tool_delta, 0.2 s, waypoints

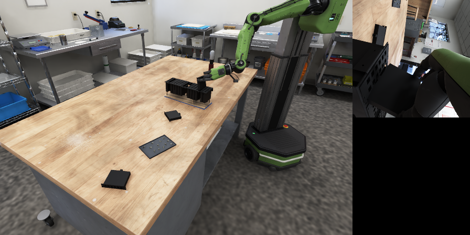R 157 438 1119, -78 39 50, -57 -11 -81, 44, tips 16 7 125, 15 88 126, 6 45 63, -10 43 56. Base. Camera 606, 0 54 84, 100 0 0

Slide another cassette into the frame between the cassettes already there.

R502500497500501500484t501530496i502470497m500500500r500500500 B500500500
